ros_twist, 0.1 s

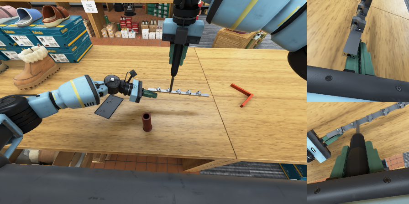R 565 -63 1039, -1 0 -100, -17 -99 0, 28. L 560 16 845, 6 -93 -36, -100 -8 5, 2. Base. Camera 204 4 1257, 60 3 -80, 5 -100 0

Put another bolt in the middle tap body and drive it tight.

right_twist: {linear: {x: 0.000, y: 0.000, z: 0.000}, angular: {x: 0.00, y: 0.00, z: 0.00}}
right_gripper: {position: 0.000}
left_twist: {linear: {x: 0.017, y: -0.201, z: 0.015}, angular: {x: -0.66, y: -0.21, z: -0.01}}
left_gripper: {position: 0.000}
cmd_vel: {linear: {x: 0.000, y: 0.000}, angular: {z: 0.00}}
